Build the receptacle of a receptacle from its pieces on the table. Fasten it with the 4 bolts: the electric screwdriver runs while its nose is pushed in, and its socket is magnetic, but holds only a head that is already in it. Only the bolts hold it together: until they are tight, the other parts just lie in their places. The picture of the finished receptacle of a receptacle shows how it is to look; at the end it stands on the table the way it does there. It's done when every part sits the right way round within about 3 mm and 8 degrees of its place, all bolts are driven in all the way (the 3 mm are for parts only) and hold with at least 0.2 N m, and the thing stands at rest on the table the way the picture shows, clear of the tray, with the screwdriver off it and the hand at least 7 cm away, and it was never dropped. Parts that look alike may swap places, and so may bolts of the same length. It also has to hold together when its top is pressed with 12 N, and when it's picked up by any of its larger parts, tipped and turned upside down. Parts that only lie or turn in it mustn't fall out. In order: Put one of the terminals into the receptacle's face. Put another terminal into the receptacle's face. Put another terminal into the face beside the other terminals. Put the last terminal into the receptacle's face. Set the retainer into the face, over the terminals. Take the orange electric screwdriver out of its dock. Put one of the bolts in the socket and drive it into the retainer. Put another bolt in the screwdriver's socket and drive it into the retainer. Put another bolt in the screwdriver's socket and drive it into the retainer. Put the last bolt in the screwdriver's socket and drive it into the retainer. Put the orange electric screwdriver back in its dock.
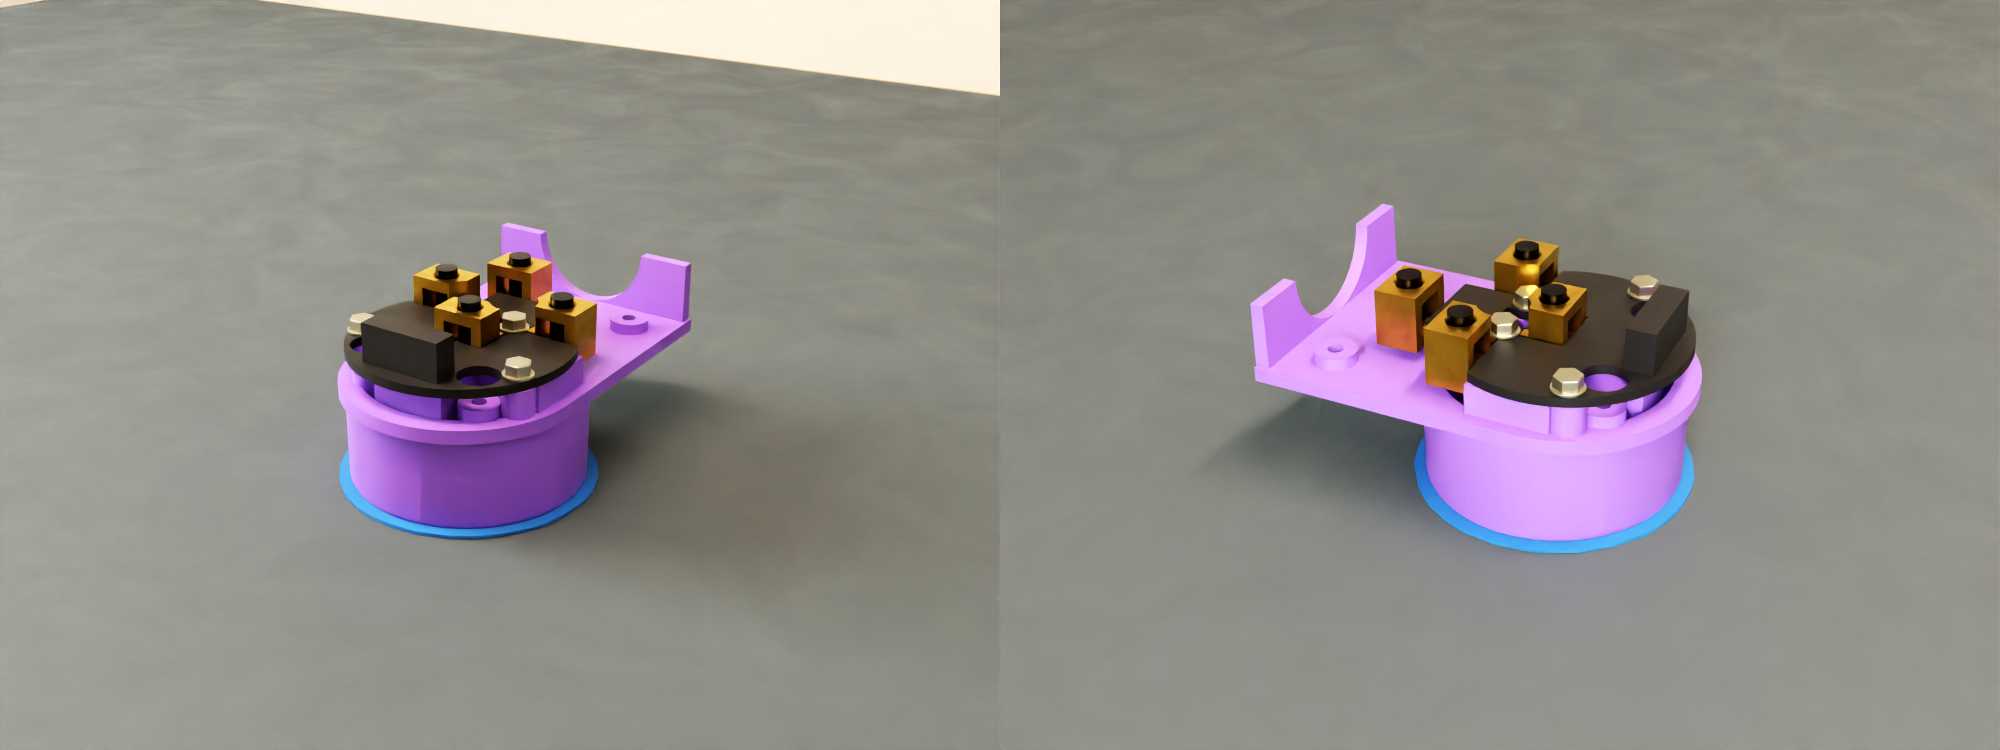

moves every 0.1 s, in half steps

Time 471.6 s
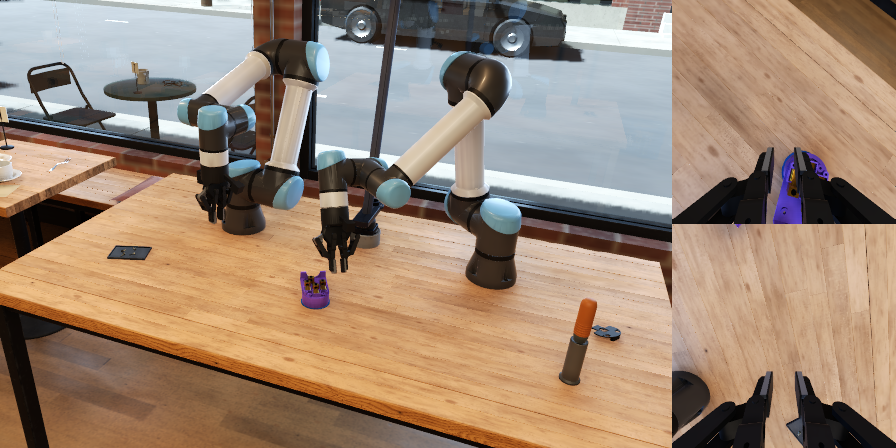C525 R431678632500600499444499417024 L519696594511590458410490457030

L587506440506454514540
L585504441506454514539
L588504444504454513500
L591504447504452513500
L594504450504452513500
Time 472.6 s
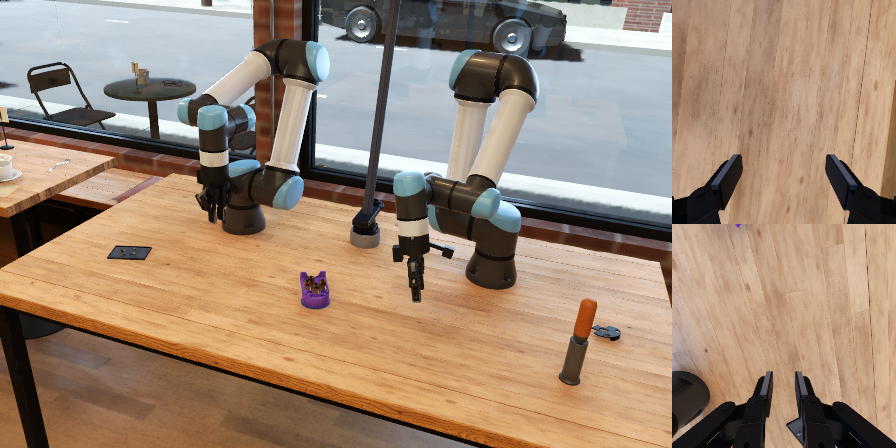C525 R431678632500600499444499417024 L568698568515596478480481404084

L550502485501476504500
L538502490501482501500
L547502488501478501500
L565502481503468506500
L585502478503460509500
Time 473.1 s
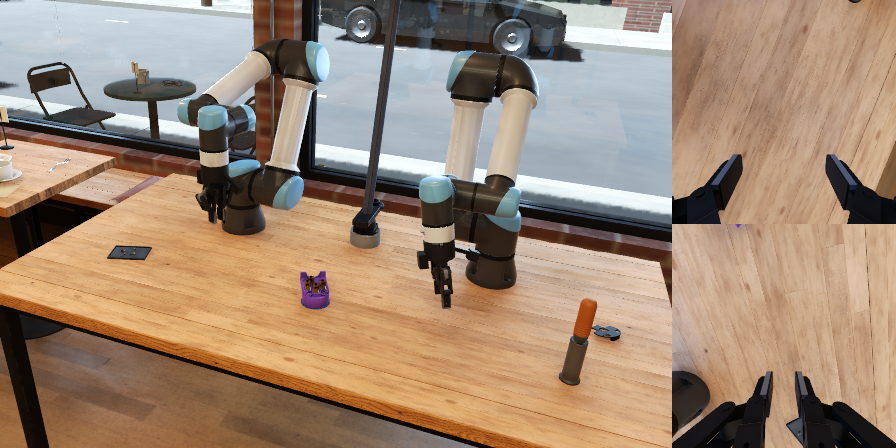C525 R431678632500600499444499417024 L583699564514598484505483402084

L599504478503454509500
L605506481504450507500
L605506484504448507500
L602506487504448507500
L601506491504450507500
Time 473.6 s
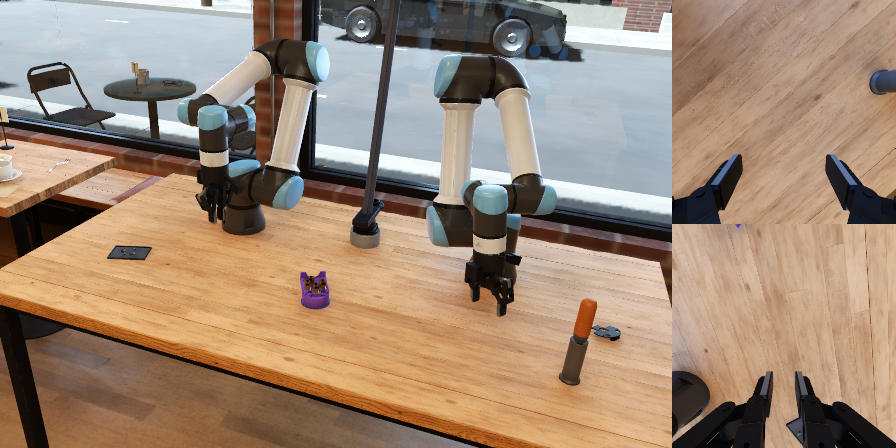C525 R431678632500600499444499417024 L611700560511599494552489415084

L586504494503456506500
L565502495503468503500
L550500496503476500500
L541500499503480500500
L551502501501474501500
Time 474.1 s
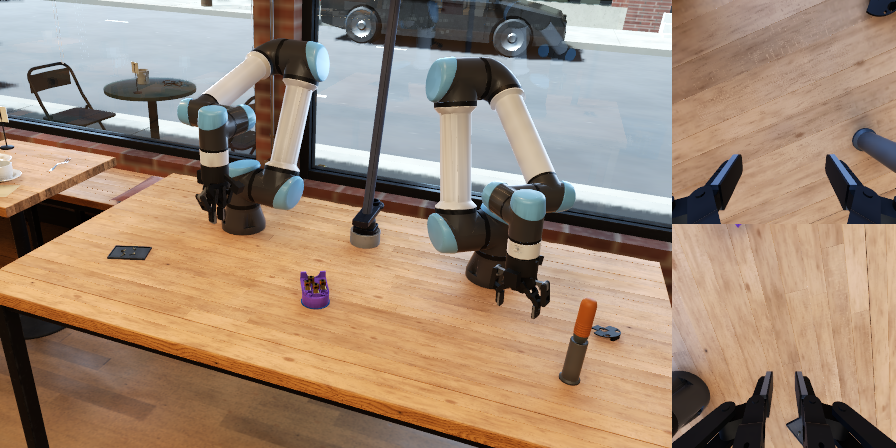C525 R431678632500600499444499417024 L628701559507600499574494433084

L574504501503462503500
L592506502504454504500
L602506504504448504500
L603504508506444503500
L603504511506442503500
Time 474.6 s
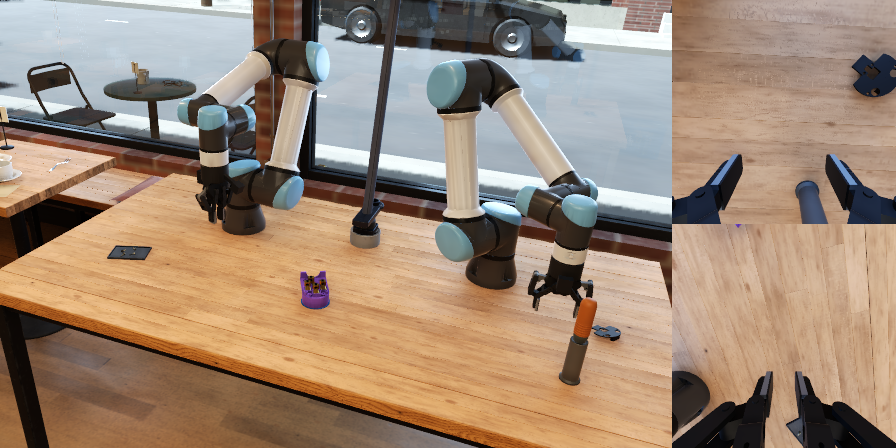C525 R431678632500600499444499417024 L654702560501600506597500475084

L605504515506440503500
L600506517507440501500
L603506517507440501500
L603508519507440501500
L592516519508446500500
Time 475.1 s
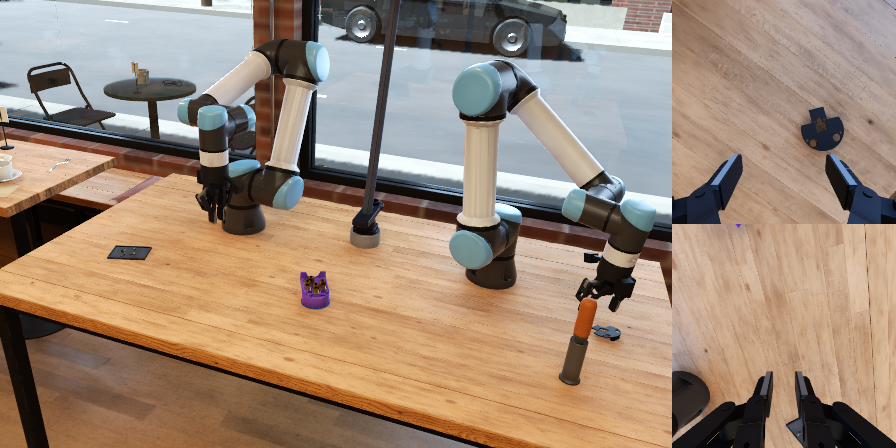C525 R431678632500600499444499417024 L679704565494599510596503526084

L580528519507452499500
L554536515504466499500
L525536509501484499500
L506524503501496499500
L499510501
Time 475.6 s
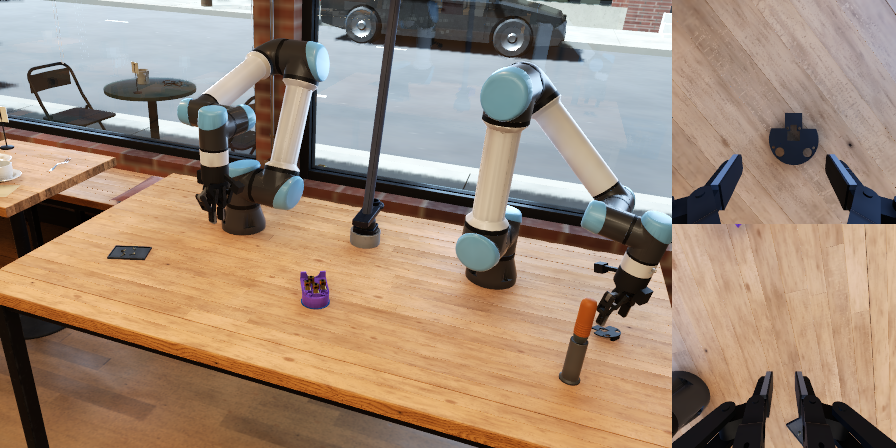C525 R431678632500600499444499417024 L691712568490599512586502551084

hold
hold
hold
R500500500
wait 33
L503504503
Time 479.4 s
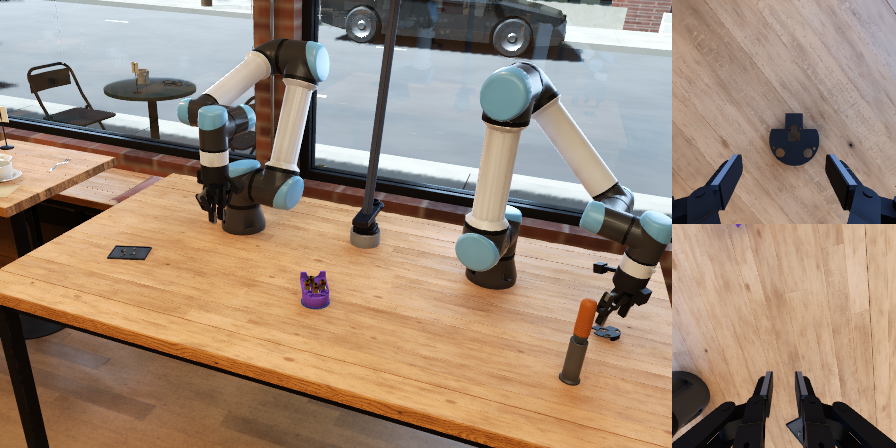C525 R431678632499600499444499417024 L691712568491599512586502551084

L507514507
L508524511500500497500
L508530514
L507530513
L503526509
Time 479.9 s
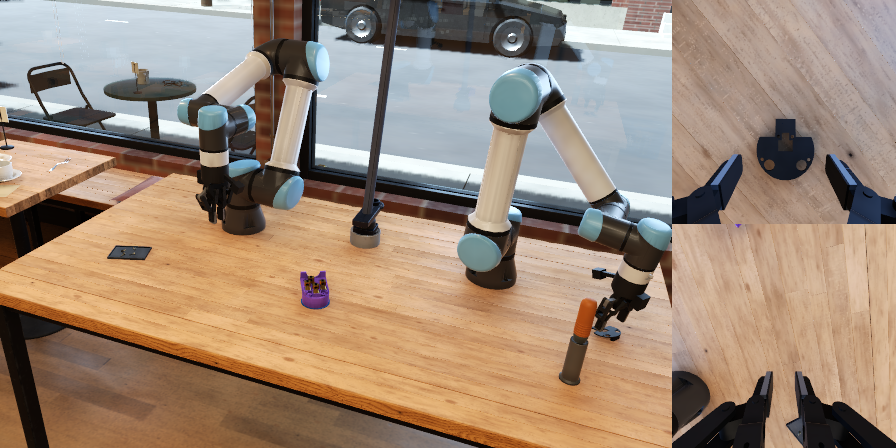C525 R431678632500600499444499417024 L693718571492599512586501551084

L499518504
L501514501
L501512501
L499508501
L499506501
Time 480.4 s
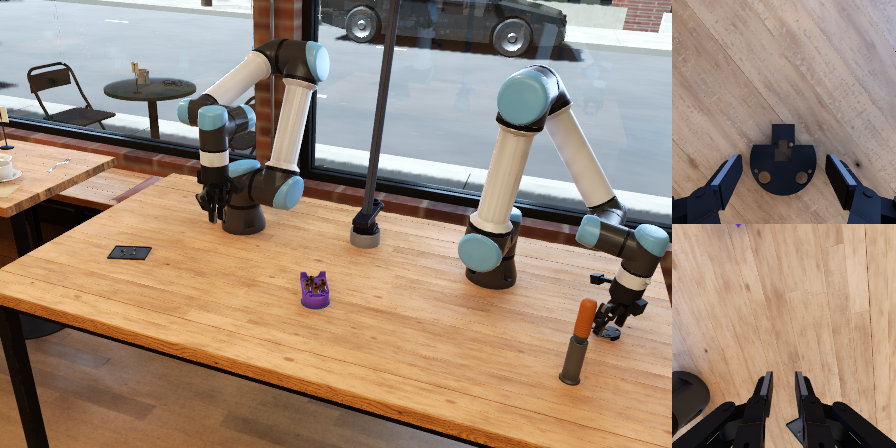C525 R431678632499600499444499417024 L693722572492599512586501551084

L500506500
L500504500
hold
L500500500500500500476
hold
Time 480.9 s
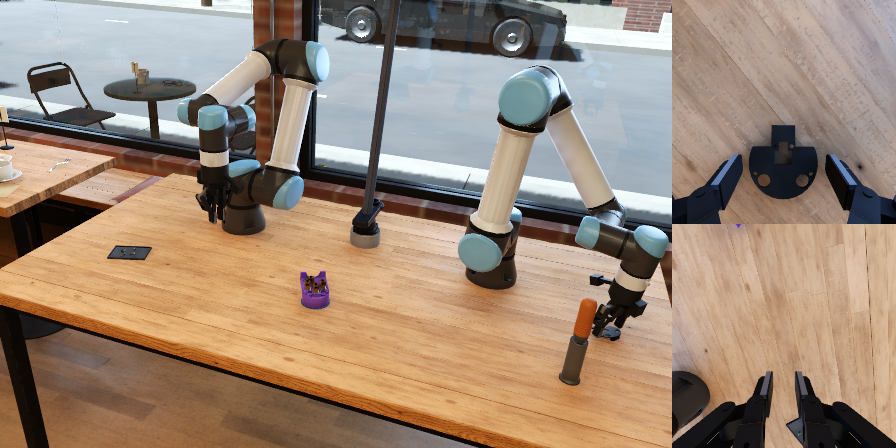C525 R431678632499600499444499417024 L693723572492599512586500551084

hold
hold
L500500500
L500492500500500500492
L500480500
L500466500
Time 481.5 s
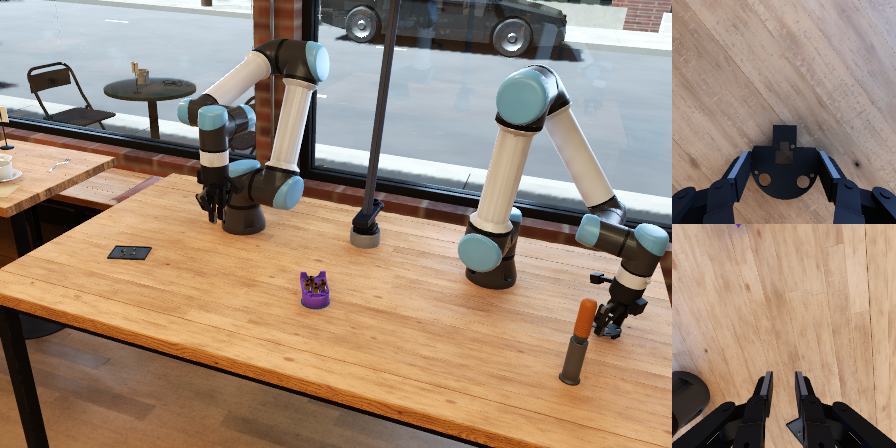C525 R431678632499600499444499417024 L693721572492599512586500551068

L500456500
L500458500
L500468500
L500482500
hold
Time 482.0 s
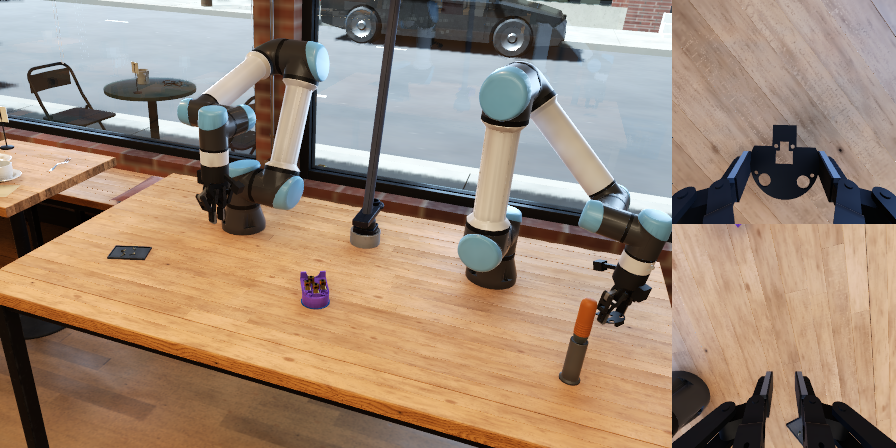C525 R431678632499600499444499417024 L693712572493599512586500551068

hold
hold
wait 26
R500500500500500500503
R509498497500490497500 L497486500500502500500
R520496495499478493500 L491470503501504501500
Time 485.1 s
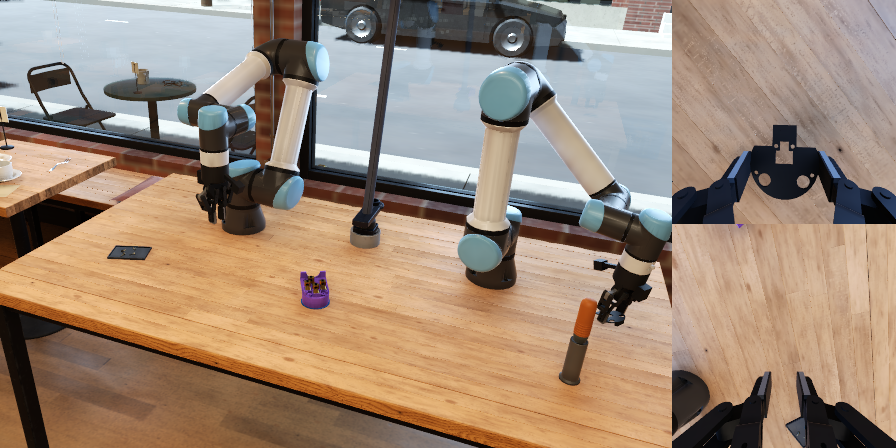C525 R432678632500600499446500416027 L693711572492599512587501550068

R537492492496462490495 L470458507507510510500
R552488488493446487500 L443452514513520521500
R561486485489436486500 L422456518515528533500
R565486484486432483500 L408464523517532540500
R568484484483430483500 L401472524517534543500
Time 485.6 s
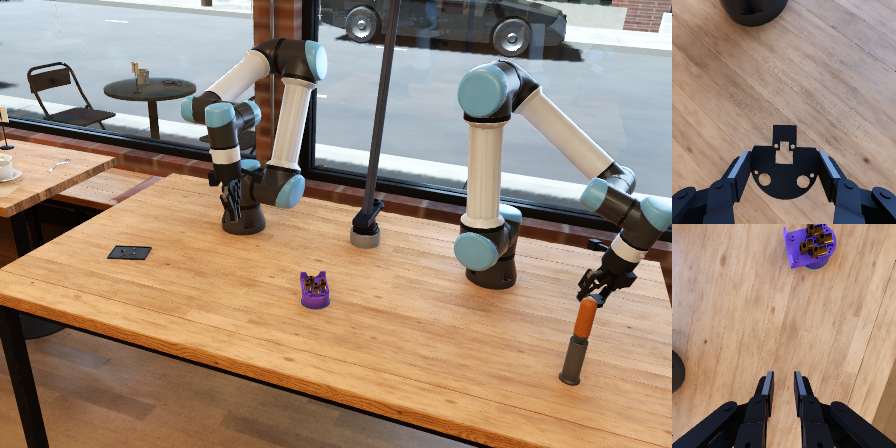C525 R444675629511599496488497401022 L679700575479595523593512535068

R568484484482430484500 L398476524515532547500
R568484484479430484500 L399476523514532548500
R569484485476428484500 L398476524512530550500
R568484484473430487500 L401476524508528551500
R568482484470432487500 L398476524507526552500
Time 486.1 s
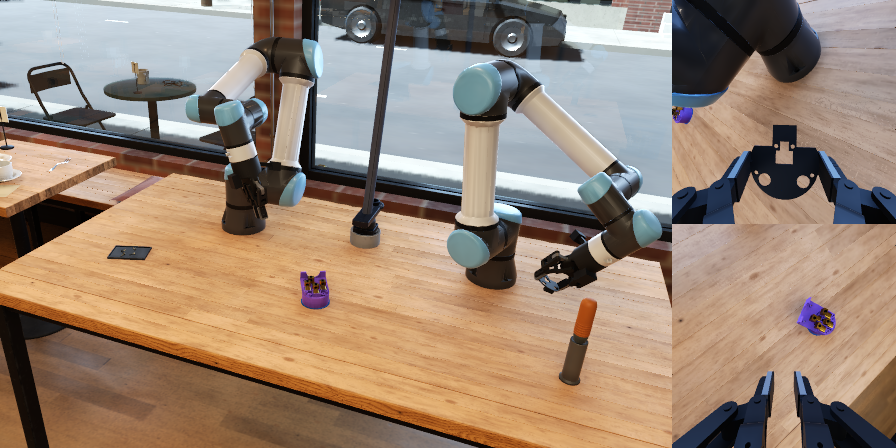C525 R465671624530595490556475421022 L649692583451575545585552508068

R568482484468434487500 L398474524505524554500
R568484487466434488500 L401474524504522555500
R571484487463434488500 L401474524502520557500
R568482487462436490500 L401474524502518557500
R567482485459436490500 L401474524499514557500
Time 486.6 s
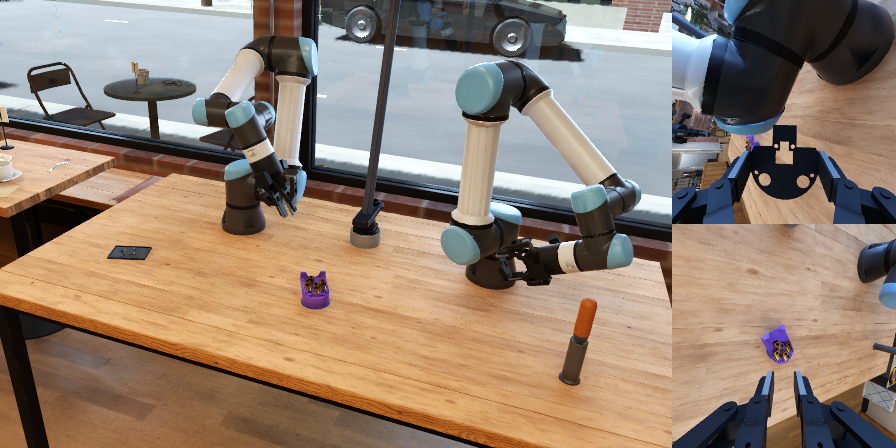C525 R483666620546588485585452479022 L622685589432544559551586494068

R567484485458440491500 L429482516500508542500
R544490491472462494500 L472492505
R517494497487484496500 L493498501
hold
hold
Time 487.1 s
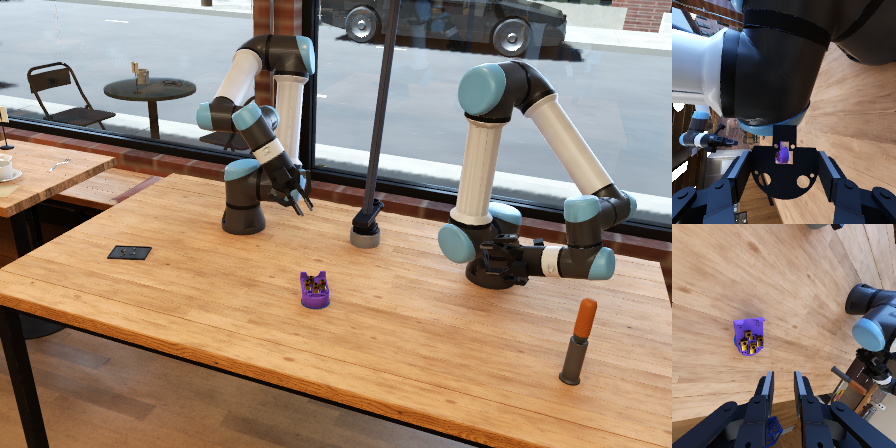C525 R493663618555582483584448516022 L612682591427531561534594493068

hold
hold
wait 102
R507498496497496500500 L492494497497500506500
R516494490490488498500 L479484493493502515500
R528488480479474496500 L461472488486504525500
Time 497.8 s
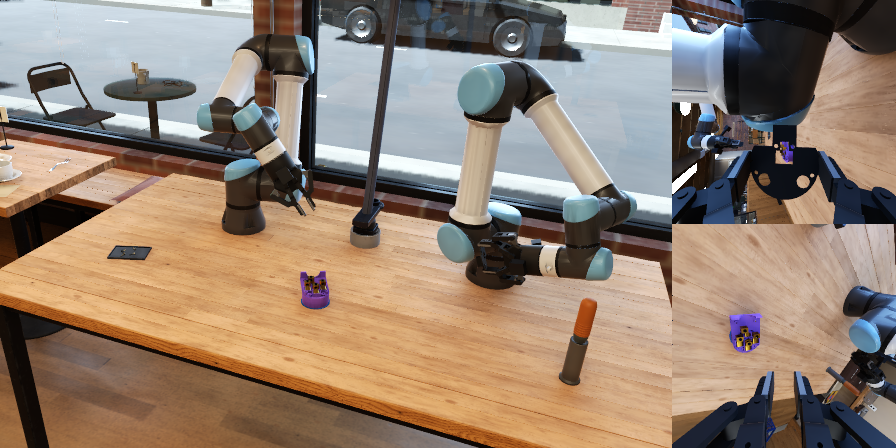C525 R495663617557580482582448524022 L609680590426528561526596488068

R540482472468462493500 L442460484478504538500
R548480469459456493500 L431450481474504548500
R554478467453454492500 L424446479473502552500
R557474464451454492500 L421444479470500552500
R558472462446454491500 L420440478470498555500
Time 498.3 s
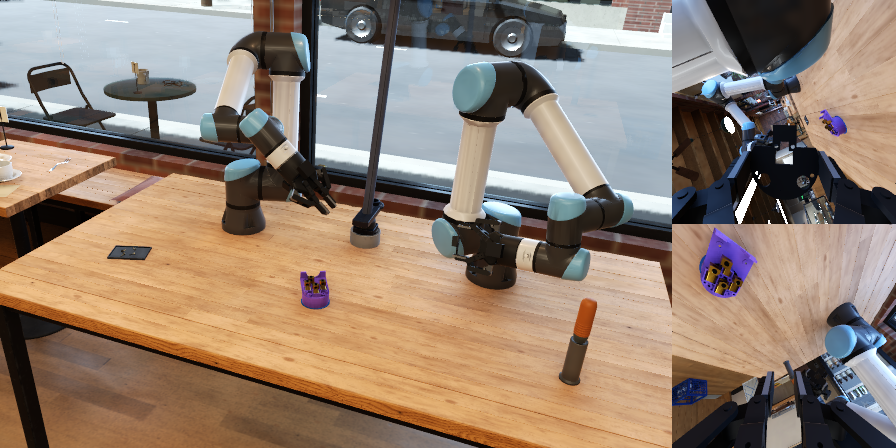C525 R510656607569569479558465574022 L589666585420511559483591461068

R557474464445456492500 L420442478471494553500
R558474462442458492500 L415442479470492552500
R558474462439460492500 L419448489473492546500
R558474465439462492500 L424460502480492537500
R560474464438464494500 L436474509487494524500
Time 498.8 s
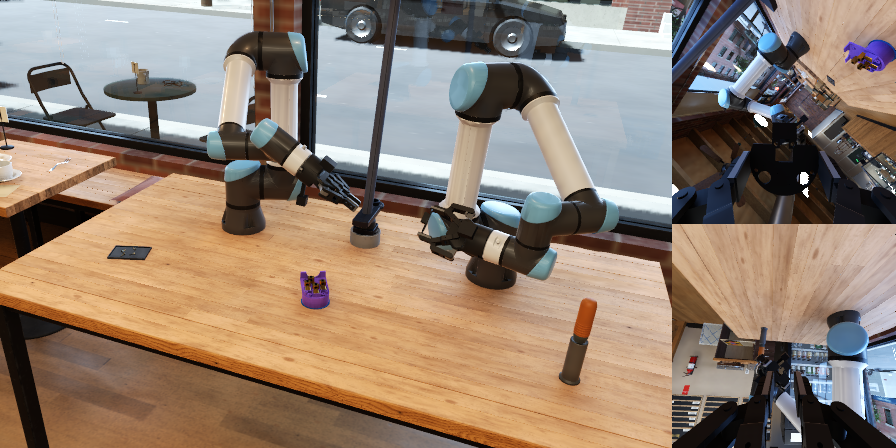C525 R524650598581554476525506597022 L569653582417493555455567441068

R558474462436468495500 L457486514494496511500
R560476464435470494500 L477494511
R561474462435472494500
R564480465442478495500
R568490467451482495500
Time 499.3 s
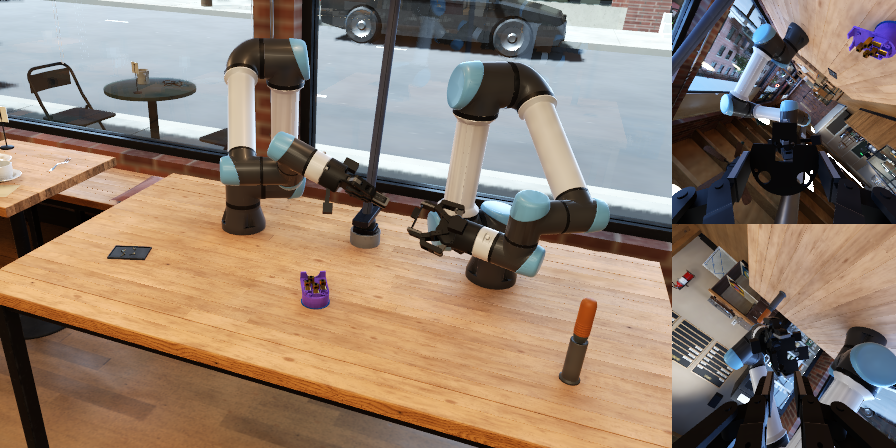C525 R543643587589535473499562578022 L563652584416490554453564439068

R561500474468488495500
R544506482484496496500
R524506490
L500498500
R503500500
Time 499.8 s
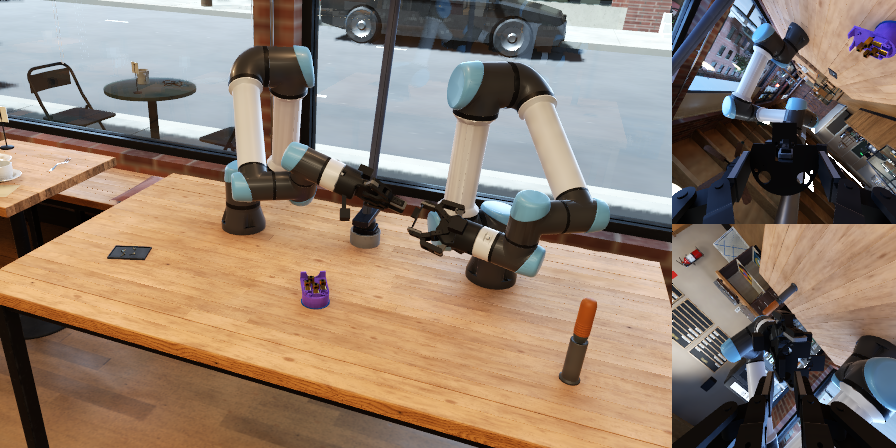C525 R551644584591531472498571571022 L563651584416490554453564439068

hold
hold
hold
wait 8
R509502497499502499500
R517502495497506497500
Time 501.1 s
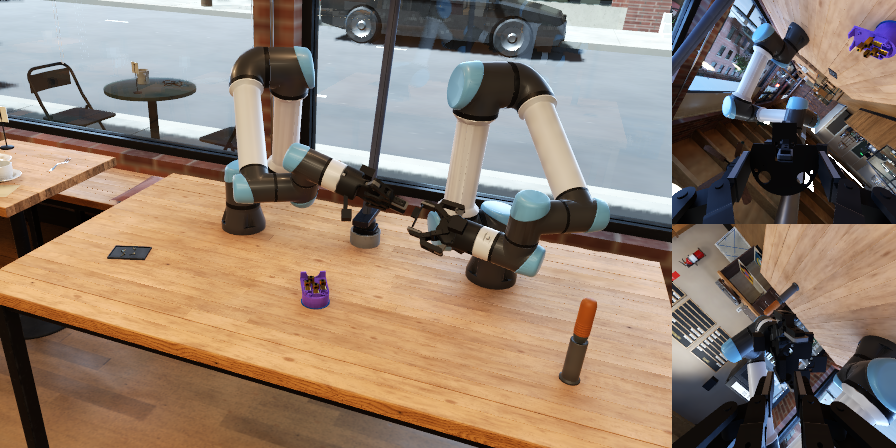C525 R553644584591530471499571570022 L563651584416490554453564439068

R521504493497506497500
R520506492499504499500
R517506495499504499500
R513504496
R510502496
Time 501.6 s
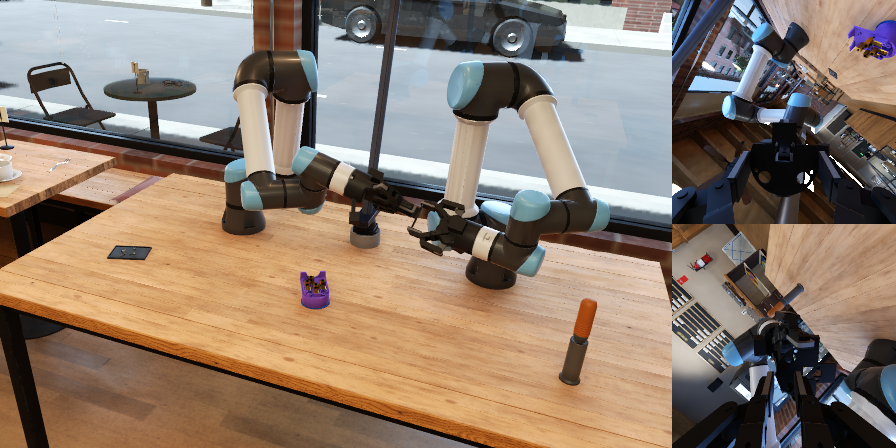C525 R558646582590528467503572570022 L563651584416490554453564439068

R509502497
R507502499
R504502499
hold
R501500499500500500478
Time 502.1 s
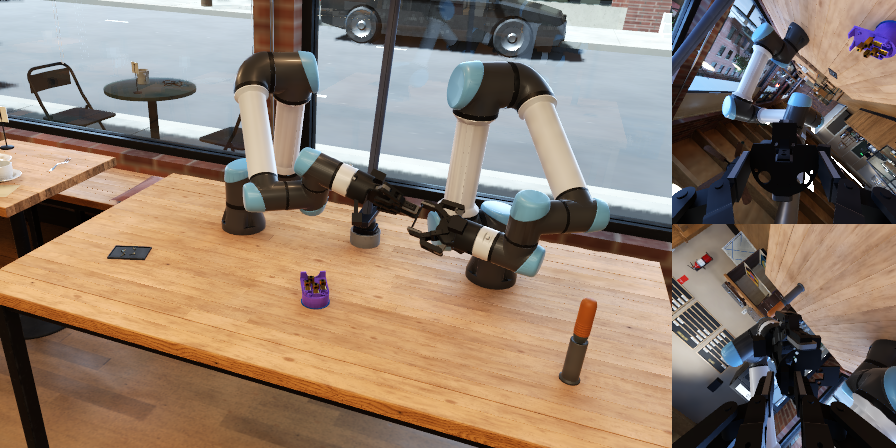C525 R559646582590528467503572569021 L563651584416490554453564439068

hold
hold
R500500500
hold
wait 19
L500500500500500500516
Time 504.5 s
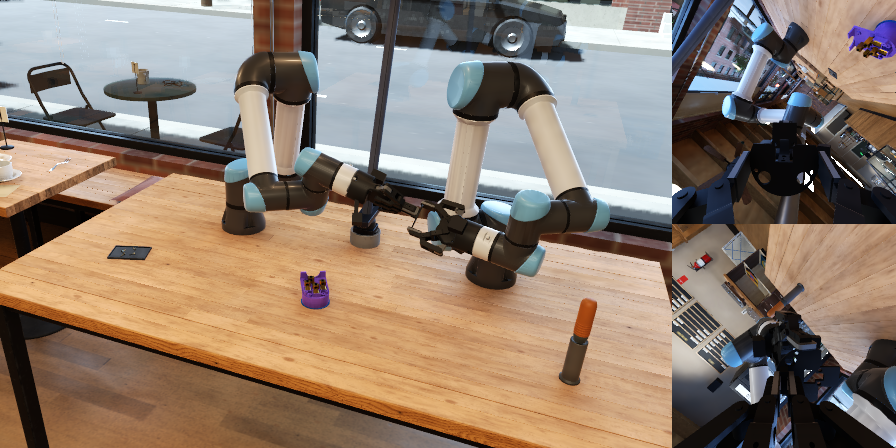C525 R559646582590528467503572570007 L563651584416490554453564439068

hold
hold
hold
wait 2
L504502499
L516502490
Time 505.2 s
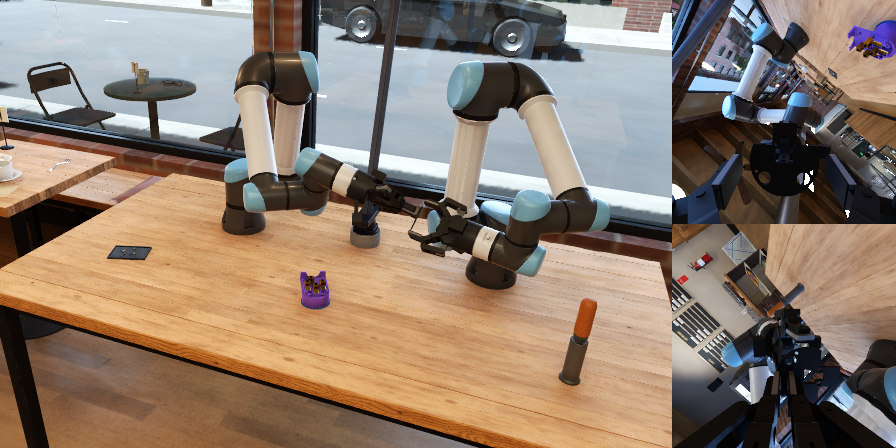C525 R559646581590528467503572569007 L563651584416490554453564439084

R496500501501500501500 L534504478497500500500
R483502505503500503500 L556506462490500498500
R469510508507500510500 L570504454479500496478
R457528508515502521500 L575504448459502493500
R449546508524504533500 L575502448444504488500
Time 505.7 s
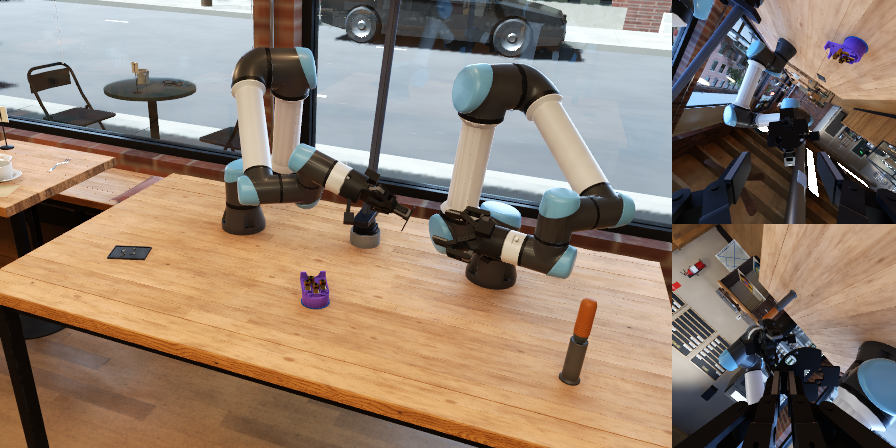C525 R553649583588537469498568574007 L579653574416502554455553428059

R442558512528504543500 L573502451436506487500
R438562514529506547500 L568502453439510487500
R436562515529508547500 L570502451438514485500
R438562514529508547500 L570504451439518487500
R438564514528508548500 L571502450441522485500
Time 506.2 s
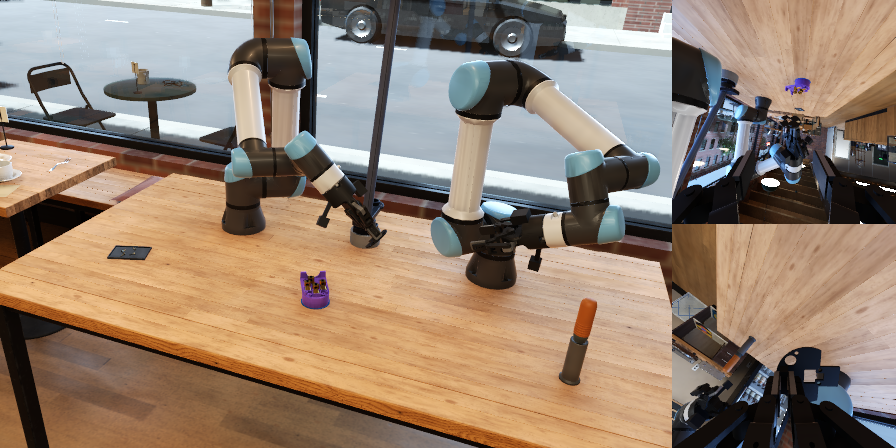C525 R538664586567571478482544588007 L596653562423539550452516414062

R438564514528508548500 L573504448444524482500
R438562514526510547500 L573502451444528480500
R436562512525510548500 L574502450444532480500
R438560511524510550500 L573500451448534478500
R439560509524510550500 L573500451452534477500
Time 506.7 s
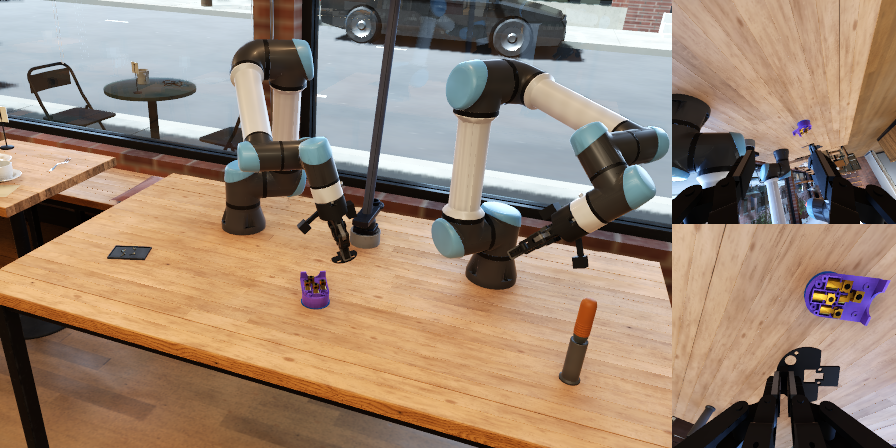C525 R520682590530595495477512597007 L617654548443573538431483430062

R438562511521510550500 L574500450454538475500
R440564511518510547500 L575500448455540474500
R452568508514510540500 L575498448458542471500
R466564502510508530500 L573500448461544468500
R482552501505504517500 L571502450465544467500
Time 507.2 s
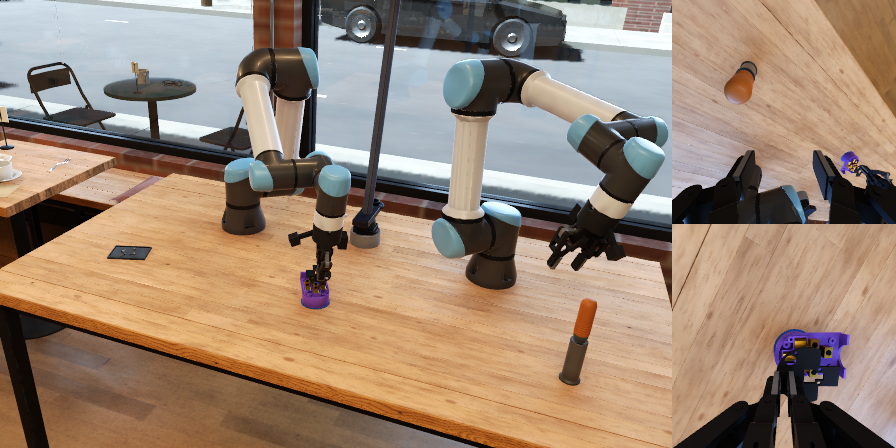C525 R504701593489599513487486598007 L639655533476596516405481473062

R496534499 L566510455469540469500
R501518499 L551530464476532473500
R501506499500500500500 L537546475485524479500
L519546487492512489500
L507536496
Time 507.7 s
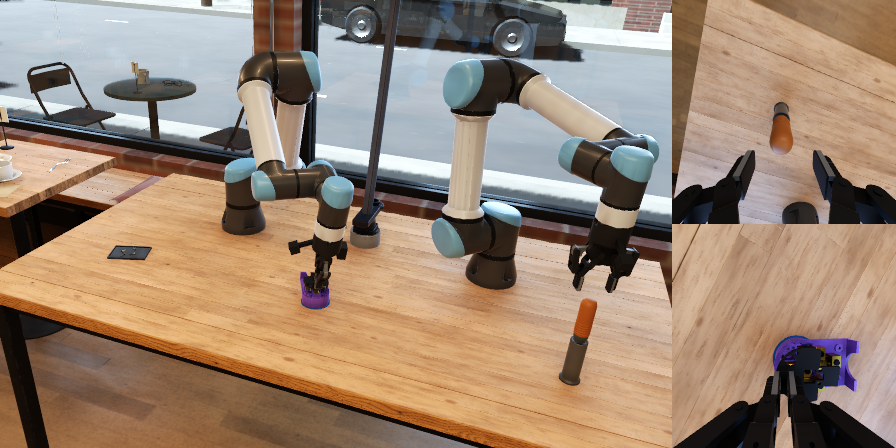C525 R503706593486598514488485598007 L651663525498600502400498501062

L501516499497502497500
hold
hold
hold
hold
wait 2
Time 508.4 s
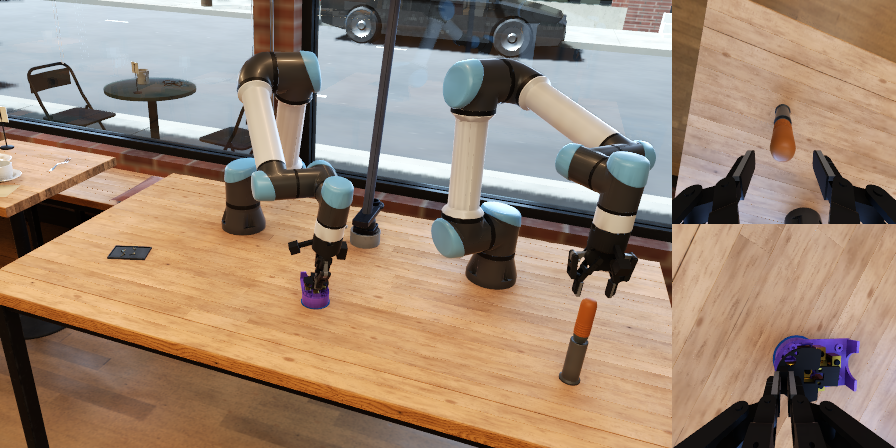C525 R503706593486598514488485598007 L652665525499600501400499502062

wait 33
R501504501
R503508503
R501510504499498501500
R501508501
R500508500499500499500
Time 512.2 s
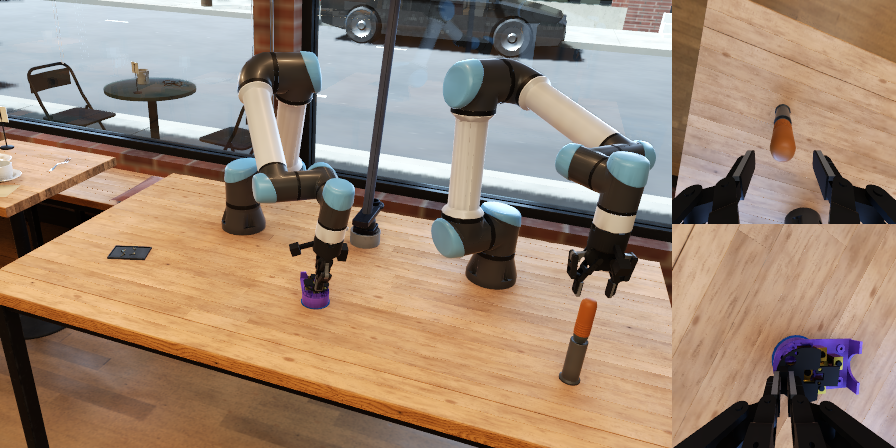C525 R504707593485598513487485598007 L652665525499600501400499502062

R500506500
R499504501
hold
R496500501
R496500501
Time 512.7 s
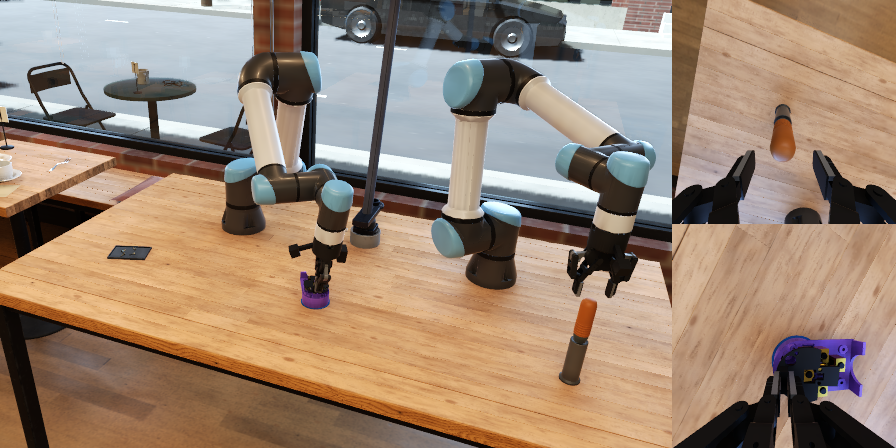C525 R504708593486598513487486598007 L652665525499600501400499502062

R499502501499500499500
R500502500496500496500
R500500500493500493500
R499500501490500490500
R500500503487500487500
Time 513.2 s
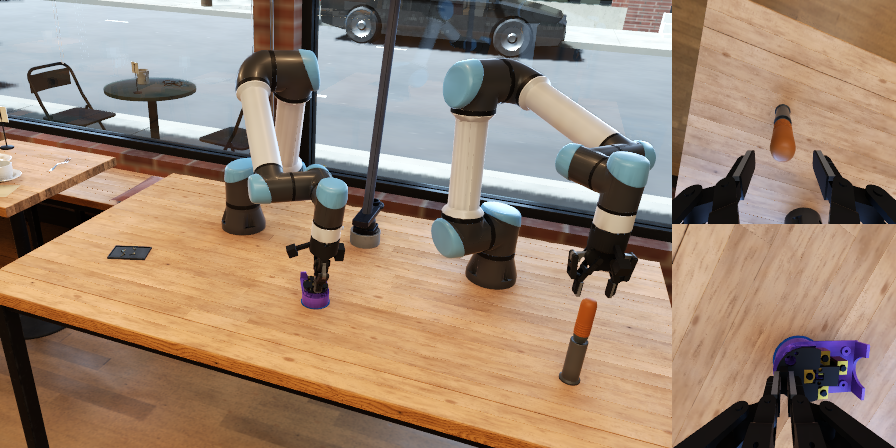C525 R503709594491599508487491599007 L652665525499600501400499502062

R499500501487500487500
R499502501489500489500
R499504501492500491500
R500506503
R500506500
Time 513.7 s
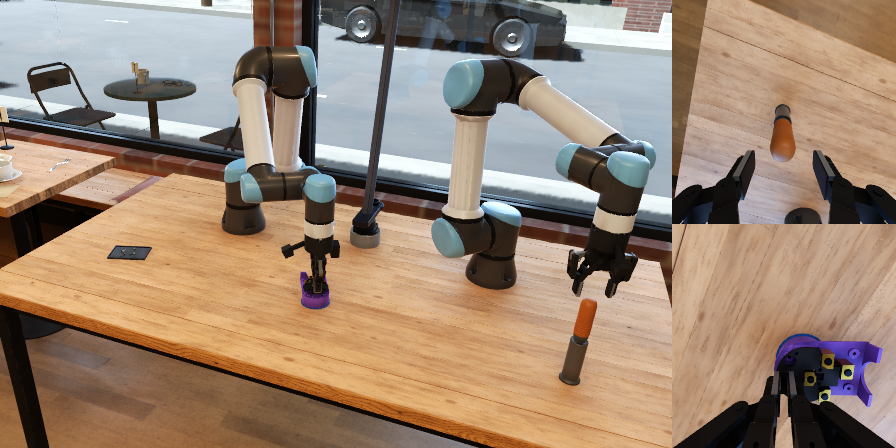C525 R503709594500600499486501599007 L652665525499600501400499502062

R500506500
R500504500
hold
R500502500
hold
R500502500
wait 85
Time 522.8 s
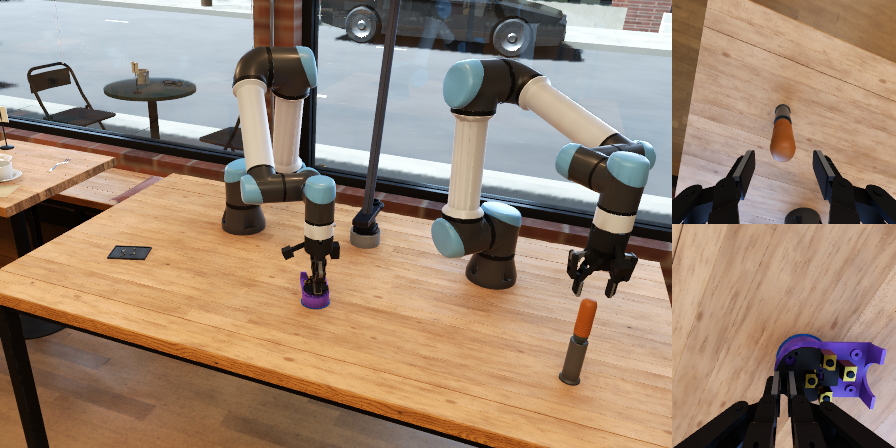C525 R503710594500600499486501599007 L652665525499600501400499502062

R500502500500500500514
R500502500500500500507 L500512503500506500500
L501528504500516500500
L503546503500522500500
L501560504500522500500
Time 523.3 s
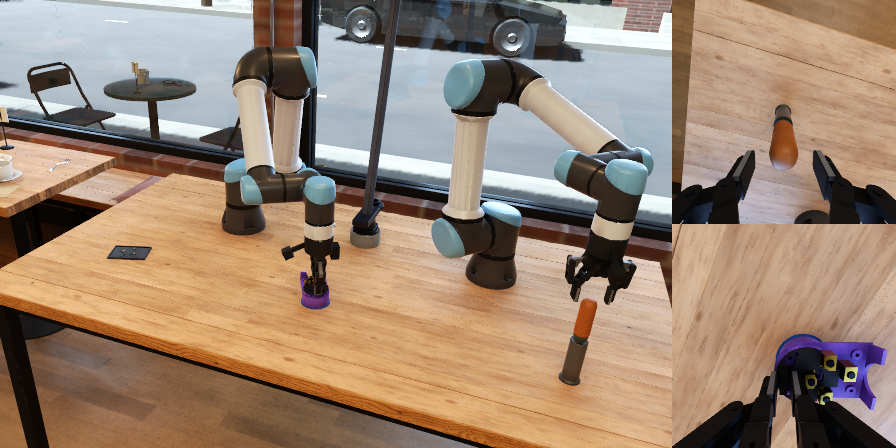C525 R503711594500600499486501599014 L652671525499600501401499512062

R500488500 L500558503500516500500
R500470500 L499546501
R500448500 L500532500
R499434501500502500500 L501520501
R484440507500516500500 L501512501
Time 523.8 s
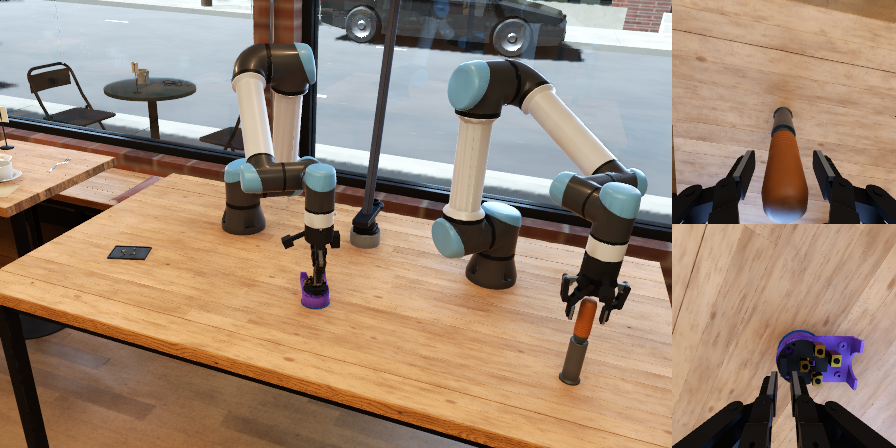C525 R503700594500600499487501599014 L652682526499600501402498519062

R464460515500536500503 L500508500499500499460
R446480525500554500503 L499504499499500499460
R432496533500568500503 L500500500500500500460
R425504535503576500496 L500492500500500500490
R420506536503580500500 L500478500500500500490
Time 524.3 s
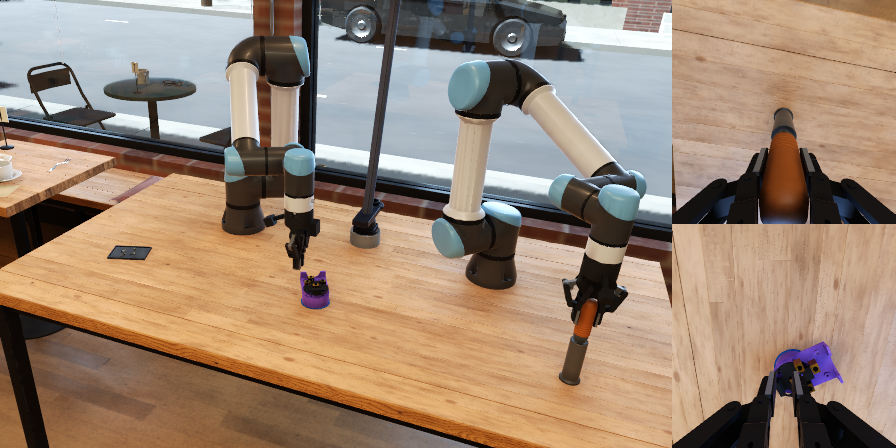C525 R487695601500600499539501592017 L652683526499600501402499519035

R420506536501580501500 L500454500500500500490
R422504537501578501506 L500434500
R422504537501580501500 L500424500
R423506536501578501500 L501424501
R422506537501578501500 L503424500
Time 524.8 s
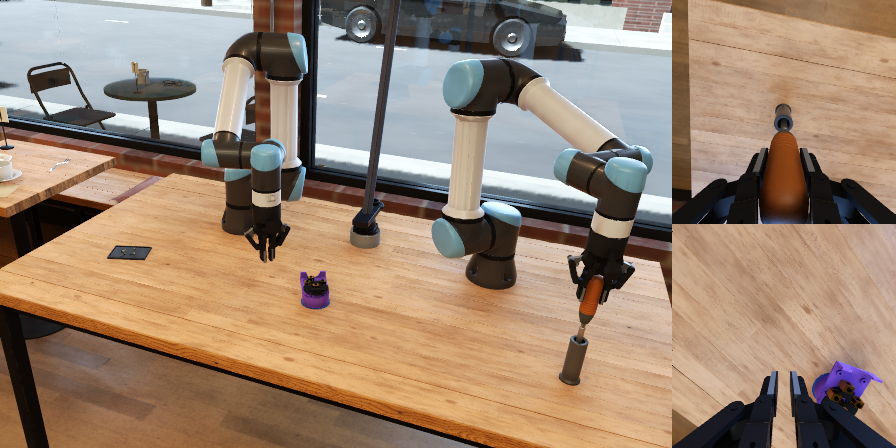C525 R466697612500600499592500539013 L652667526499600501402499519035

R420504536501578501500 L501424499
R420504536501578501500 L500436500
R422504537501580501500 L499450499
R423504536501580501500 L499472499
R420504536501580501500 L500488500
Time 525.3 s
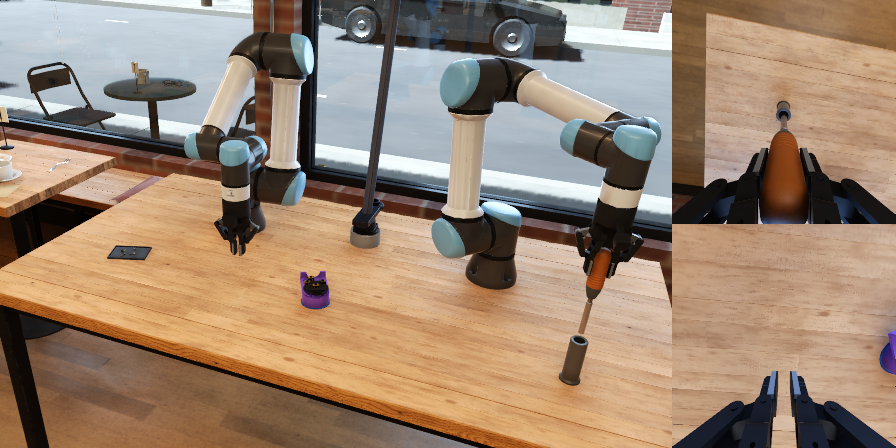C525 R447698621500600499596499473013 L652652526499600501402499519035

R419504537501580501500
R422504535501578501500 L500498500
R420504536501578501500
R422506537501578501500
R419506537501580501500
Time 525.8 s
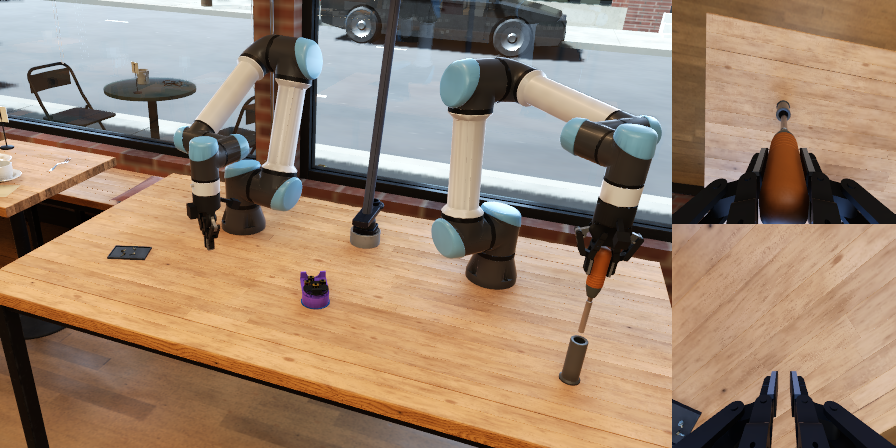C525 R425699631501600499551499414013 L652652526499600501402499519035

R420504536501580501500
R420504536501578501500
R420506536501580501500
R420506536501578501500
R420506536501578501500
